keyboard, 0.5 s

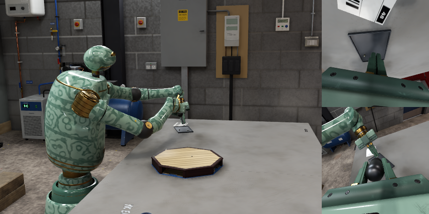R 99 461 2239, 24 35 91, 96 7 -28, 36. L 132 567 2395, 15 85 -50, 97 -22 -7, 2. Base. Camera 1373, 0 19 98, 100 2 0

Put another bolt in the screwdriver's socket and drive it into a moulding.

R> x10 L> a2 r3 s7 x2
